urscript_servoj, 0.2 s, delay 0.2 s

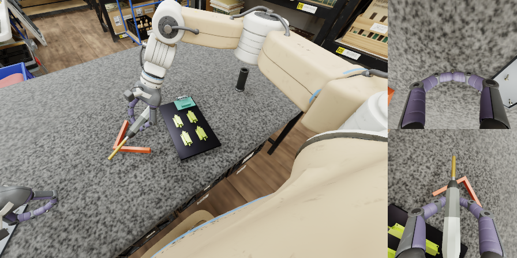R joints 90 27 -80 82 -73 12 125, 466 -105 109, 3 49 -87, 93 30 20, 20, tips 0 -18 146, 0 18 146. L joints 93 34 -100 97 -72 2 62, 413 212 25, 2 -15 -99, 3 99 -15, 0, tips 0 7 130, 0 -6 130. Torso joints 413. Base. Head -37 52. Camera 91 -45 515, 49 -37 -79, -60 -80 0
servoj([1.5635, 0.4776, -1.4037, 1.4236, -1.2667, 0.2011, 2.1896]) # right
rq_move(215) # right
set_thumb([0.000, -0.018, 0.146]) # right
set_index([0.000, 0.018, 0.146]) # right
servoj([1.6261, 0.5957, -1.7430, 1.6999, -1.2602, 0.0352, 1.0755]) # left
rq_move(255) # left
set_thumb([0.000, 0.007, 0.130]) # left
set_index([0.000, -0.006, 0.130]) # left
set_torso([0.413])
set_base([0.000, 0.000, 0.0000])
set_head([-0.6461, 0.9069])

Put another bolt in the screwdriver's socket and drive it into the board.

servoj([1.4027, 0.3988, -1.3391, 1.5142, -1.2201, 0.0592, 2.6100]) # right
rq_move(245) # right
set_thumb([0.000, 0.014, 0.128]) # right
set_index([0.000, -0.027, 0.114]) # right
servoj([1.5578, 0.5299, -1.6609, 1.6336, -1.2425, 0.0345, 1.9000]) # left
set_thumb([0.000, -0.001, 0.125]) # left
set_index([0.000, 0.008, 0.121]) # left
set_torso([0.415])
set_base([0.000, 0.000, -0.0002])
